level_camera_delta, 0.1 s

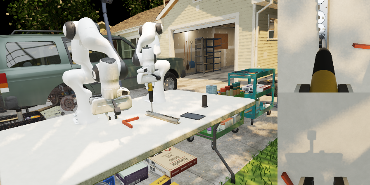R -151 287 922, -5 99 12, -92 1 -39, 24. L 66 231 1396, 1 100 -7, -79 -4 -61, 33. Camera 447, -1 19 98, 100 8 0

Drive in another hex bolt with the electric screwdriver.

L500505500500500501467
